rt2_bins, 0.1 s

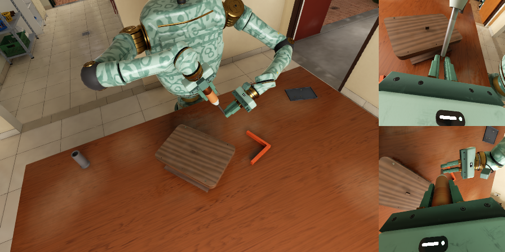R 420 -45 309, 0 42 -91, 0 91 42, 34. L 421 32 166, -1 -87 -50, -100 1 0, 12. Base. Camera 988 -295 840, -64 17 -75, 37 92 -11

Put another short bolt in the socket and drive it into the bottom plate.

0 128 126 128 127 128 128 198 128 132 131 128 128 128 231 128 128 128
